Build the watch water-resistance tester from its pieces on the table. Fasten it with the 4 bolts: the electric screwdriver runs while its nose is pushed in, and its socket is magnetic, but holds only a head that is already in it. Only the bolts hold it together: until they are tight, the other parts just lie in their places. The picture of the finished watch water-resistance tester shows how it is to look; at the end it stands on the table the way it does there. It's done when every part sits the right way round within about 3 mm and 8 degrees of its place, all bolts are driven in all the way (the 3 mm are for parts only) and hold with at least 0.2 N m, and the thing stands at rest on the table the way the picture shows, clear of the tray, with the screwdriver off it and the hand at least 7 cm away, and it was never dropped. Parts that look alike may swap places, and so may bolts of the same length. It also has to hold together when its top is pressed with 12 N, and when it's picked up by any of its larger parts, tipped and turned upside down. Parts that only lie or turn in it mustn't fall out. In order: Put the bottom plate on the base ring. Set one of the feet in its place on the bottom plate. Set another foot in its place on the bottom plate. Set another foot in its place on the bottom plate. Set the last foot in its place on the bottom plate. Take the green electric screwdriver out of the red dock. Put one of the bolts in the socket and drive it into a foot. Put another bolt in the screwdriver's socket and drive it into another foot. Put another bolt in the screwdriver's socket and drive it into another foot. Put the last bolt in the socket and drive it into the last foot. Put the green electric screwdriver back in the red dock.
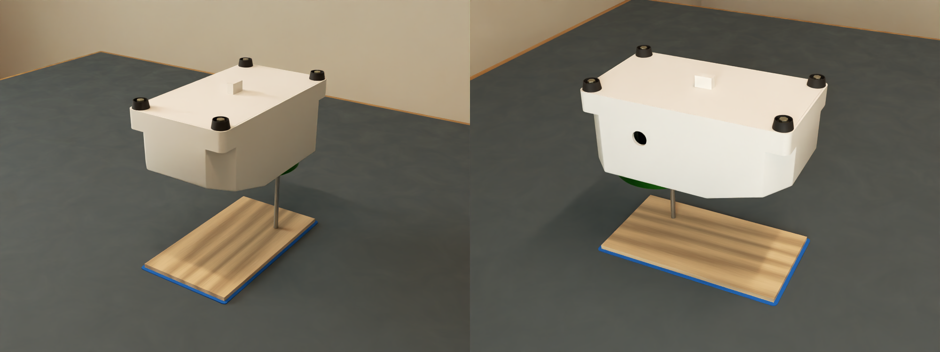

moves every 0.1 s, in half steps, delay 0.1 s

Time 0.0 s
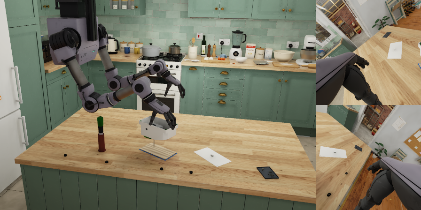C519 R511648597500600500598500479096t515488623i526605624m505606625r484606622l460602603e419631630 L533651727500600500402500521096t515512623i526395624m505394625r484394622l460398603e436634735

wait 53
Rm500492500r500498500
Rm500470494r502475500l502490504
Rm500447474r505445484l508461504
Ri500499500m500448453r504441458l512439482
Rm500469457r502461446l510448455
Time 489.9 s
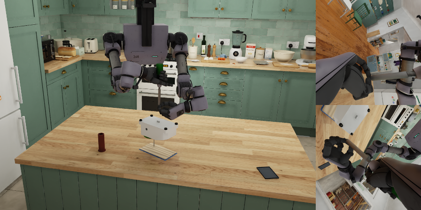C519 R521599617596514476518533593000t533578594i526609621m505538566r489532564l475528565e452616672 L507634623412492546545457578000t516461609i521449610m505456567r488458559l473461553e548634702

Ri500501500m501507492r500510490l499510480
R500498500500500503500i500501500m501507492r500510490l499510480 L500502497t501498499i500504497
Rm501507492r500510490l499510480 Lt500499500i500502499
Ri500501499m501507491r500510490l499510480 Lt500501500i500499500
Ri500502499m501507491r500510490l499510480
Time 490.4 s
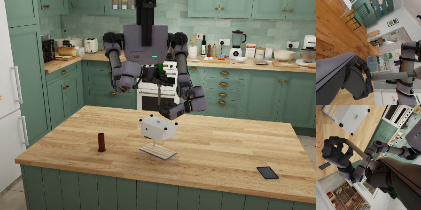C519 R521599617596515476518533592000t533578594i526610622m505538566r489532564l475528565e452616672 L507634623412492546545457578000t516462609i521449610m505456567r488458559l473461553e548634702

Ri500501499m501507492r500510490l499511480 Lt500501500i500499500
Rm501507492r500510490l499511480 Lt500501500i500499500
Ri500499500m501507492r500510490l499511480 Lt500503500i500497500
Rm501507492r500510490l499510480 Lt500506500i501492500m500500502r500501502l500501502
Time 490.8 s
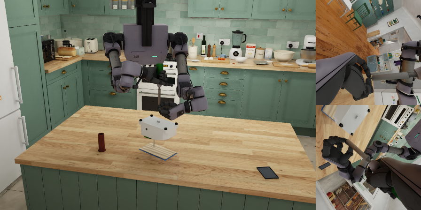C519 R521599617596515476518533593000t533578594i527611621m505537566r489532564l475528565e452616672 L507634623412492546545457578000t516463609i521448610m505456567r488458559l473461553e548634702

Rm501507492r500510490l499510480 Lt500510501i501489500m500501505r500501504l500501504
Rm501507492r500510490l499510480 Li501490500m500501505r500501505l500501504
Ri500499501m501507492r500510490l499511480 Lt500504499m500500505r500501504l500501503
Rm501507492r500510490l499511480 Lm500500503r500500503l500500502
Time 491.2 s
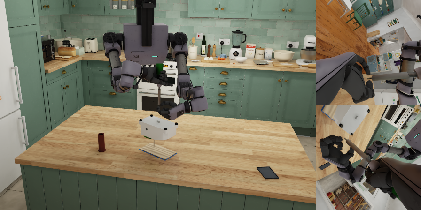C519 R521599617596515476518533593000t533578594i527611621m505537566r489532564l475528565e452616672 L507634623412492546545457578010t516472610i522436610m505457571r489460564l473462557e548634702

Rm501507492r500510490l499510480
Rm501507492r500510490l499510480 Lr500500501l500500501
Rm501507492r500510490l499510480
Rm501507492r500510490l499511480
Rm501507492r500510490l499511480
Rm501507492r500510490l499510480
Ri500500499m501507492r500510491l499510480
Rm501507492r500510491l499510480
Rm501507492r500510490l499511480 L500500500
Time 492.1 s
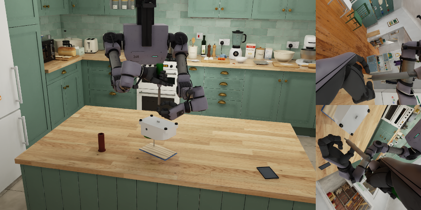C519 R521599617596515476518533593000t533578594i526609621m505538566r489532564l475528565e452616672 L507634623412492546545457578011t516472608i523435610m505457574r489460566l473462559e548634702

R500486500m501507492r500510490l499510480 L504508502499500498500
R498470501i500499500m501507492r500510490l499510480 L508520504498500497500
R489476519500504500500i500499501m501507492r500510490l499510480 L522520505493500488500
R475498540500510500500i500499501m501507492r500510490l499510480 L536510510487502477500
